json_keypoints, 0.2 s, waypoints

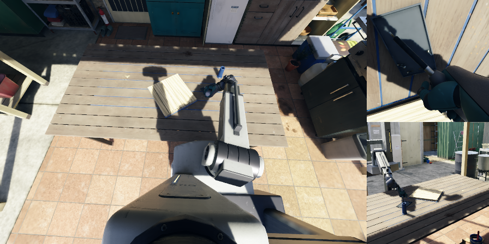R 607 40 72, 37 89 -25, -36 -11 -92, 0, tips 36 65 101, 18 32 74, 5 29 74, -8 26 68, -20 27 69. Base. Camera 10 172 884, 36 1 -93, 3 -100 0
{"arm": {"points": [561.9, -67.3, 102.5, 610.5, 40.8, 81.5, 603.2, 38.7, 63.0], "thumb": [36.0, 65.3, 101.4], "index": [18.4, 31.8, 74.4], "middle": [5.1, 29.1, 73.9], "ring": [-8.4, 26.0, 68.3], "little": [-19.5, 27.4, 68.8]}, "base": [0.0, 0.0, 0.000]}

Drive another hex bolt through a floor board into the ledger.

{"arm": {"points": [551.9, -36.9, 124.3, 607.7, 67.9, 104.3, 598.5, 67.5, 86.5], "thumb": [35.3, 67.1, 100.5], "index": [19.6, 31.8, 74.0], "middle": [5.2, 29.1, 73.8], "ring": [-9.0, 27.1, 55.4], "little": [-17.6, 28.3, 47.8]}, "base": [-0.1, -0.2, 0.000]}
